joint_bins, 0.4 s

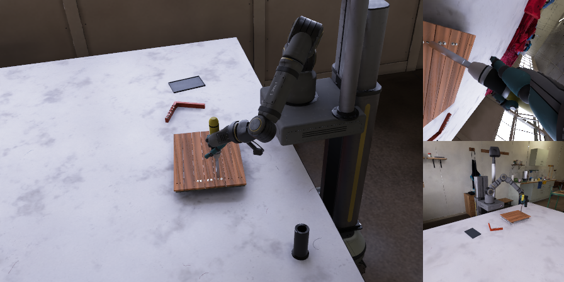R joints -79 43 -27 94 -51 69 49, 419 235 937, 13 -89 -44, 98 18 -9, 0, tips 57 80 65, 18 26 64, 4 24 52. Torso joints 531. Base. Camera 575 1418 1802, -10 -80 -59, -98 18 -6

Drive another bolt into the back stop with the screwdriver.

128 128 128 128 128 128 128 0 128 128 128 128 128 128 128 128 128 128 128 128 128
